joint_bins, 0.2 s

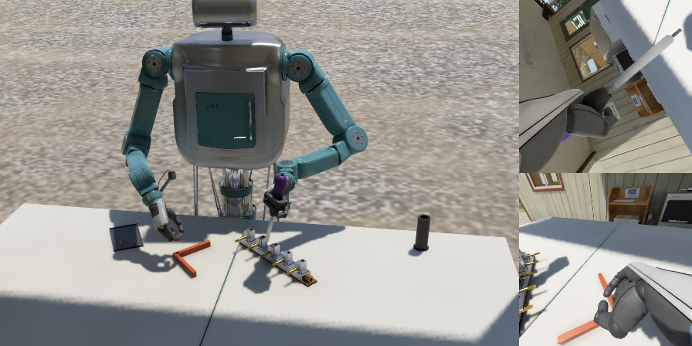R joints 12 20 -24 97 41 -57 34, 438 -82 838, -18 62 -76, 98 5 -19, 2, tips 17 34 106, 18 59 108, 6 43 74. L joints 10 39 -41 112 -61 -46 20, 519 259 990, 80 58 -15, -60 76 -25, 0, tips 35 -64 103, 20 -37 68, 6 -37 67. Torso joints 379. Base. Camera 2022 437 1841, -89 -15 -43, -16 99 -2

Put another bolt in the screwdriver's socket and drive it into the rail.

128 128 128 128 128 128 128 4 128 128 128 128 128 128 128 128 128 127 137 129 115 109 137 132 0 128 128 128 128 128 128 128 128 128 128 128 128 128
